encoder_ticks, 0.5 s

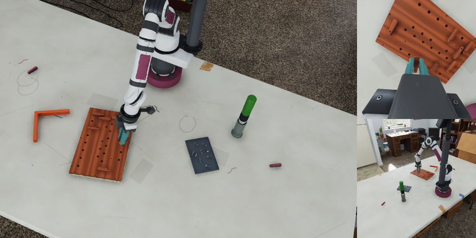R joints -7 36 108 -28 36 61, 419 11 66, 13 -15 -98, -74 -67 1, 13. Camera 1062 356 1255, -56 -13 -82, -37 92 11
1970,2462,3274,1734,2454,2741,13

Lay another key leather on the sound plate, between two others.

2131,2434,3356,1647,2408,2908,0
